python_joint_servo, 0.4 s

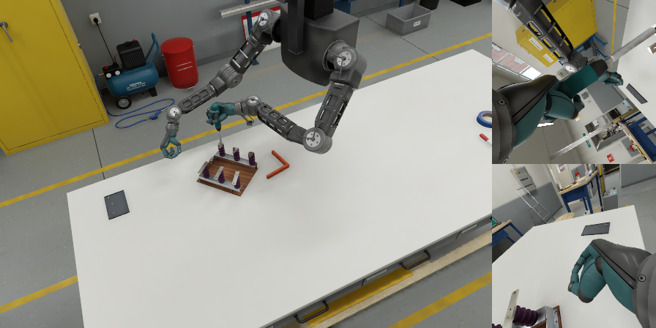R joints 35 17 -17 53 72 -50 9, 690 -176 118, -3 80 -60, 99 -7 -15, 0, tips 17 39 105, 19 51 108, 7 43 69, -10 41 62. L joints 43 18 -81 107 -38 -55 -8, 528 -107 299, 99 14 -3, -14 99 2, 0, tips 36 -63 103, 20 -36 70, 6 -35 69, -9 -32 63. Torso joints 426. Base. Camera 1078 1096 1340, -36 -60 -71, -81 59 -8
right.servo_j([0.613, 0.301, -0.297, 0.922, 1.253, -0.875, 0.150])
right.gripper.move(0.000)
right.move_thumb(0.017, 0.039, 0.105)
right.move_index(0.019, 0.051, 0.108)
right.move_middle(0.007, 0.043, 0.069)
right.move_ring(-0.010, 0.041, 0.062)
left.servo_j([0.754, 0.306, -1.416, 1.868, -0.658, -0.960, -0.144])
left.gripper.move(0.000)
left.move_thumb(0.036, -0.063, 0.103)
left.move_index(0.020, -0.036, 0.070)
left.move_middle(0.006, -0.035, 0.069)
left.move_ring(-0.009, -0.032, 0.063)
torso.move(0.426)
base.move(0.000, 0.000, 0.000)

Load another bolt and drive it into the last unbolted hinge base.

right.servo_j([0.614, 0.300, -0.296, 0.919, 1.254, -0.875, 0.148])
right.move_thumb(0.018, 0.040, 0.105)
right.move_index(0.019, 0.050, 0.107)
left.servo_j([0.753, 0.307, -1.414, 1.870, -0.654, -0.960, -0.145])
left.move_thumb(0.035, -0.065, 0.102)
left.move_index(0.021, -0.045, 0.057)
left.move_middle(0.005, -0.046, 0.059)
left.move_ring(-0.010, -0.041, 0.053)
